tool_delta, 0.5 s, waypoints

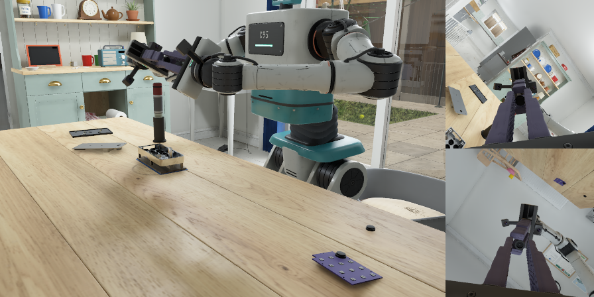R -146 52 1070, 45 -1 -89, 78 50 39, 24. L -139 50 1047, -58 -9 81, 45 -87 22, 16. Base. Camera 1112, 0 26 97, 100 0 0

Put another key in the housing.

R500500500500500500486 L500501499500500500514 B500500500
